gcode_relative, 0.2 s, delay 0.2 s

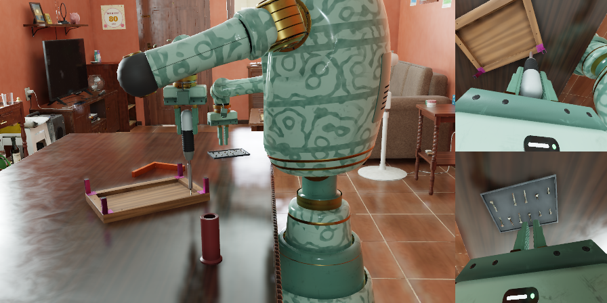R 461 -417 46, -1 1 -100, 76 64 0, 10. L 344 123 215, 0 -2 -100, -95 -30 0, 32. Base. Camera -227 1250 483, 36 -90 -26, -93 -37 -3

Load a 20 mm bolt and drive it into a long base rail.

T2 G91 G1 X1.3 Y-1.1 Z-0.5 A0.0 B0.0 C0.0 S22.0
